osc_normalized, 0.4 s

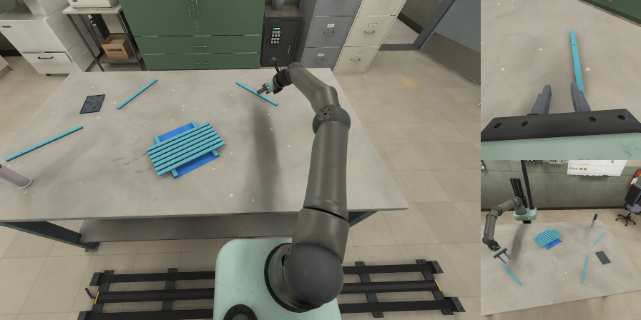R 863 19 83, 49 51 -70, 72 -70 0, 34. Base. Camera 3 148 672, 58 -1 -82, -2 -100 0

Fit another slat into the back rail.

[0.000, 0.000, 0.000, 0.000, 0.000, 0.000, 0.37, 0.006, -0.429, 0.000]
